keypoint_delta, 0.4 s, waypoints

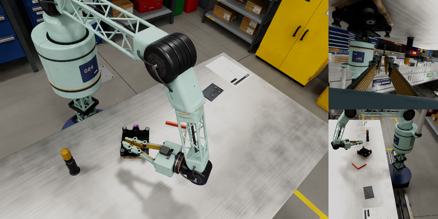R -80 864 513, -88 18 43, -44 0 -90, 11. Base. Camera 1011, 7 76 64, 100 -9 0

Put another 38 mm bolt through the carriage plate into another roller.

R468530476517478526520479549 B500500500
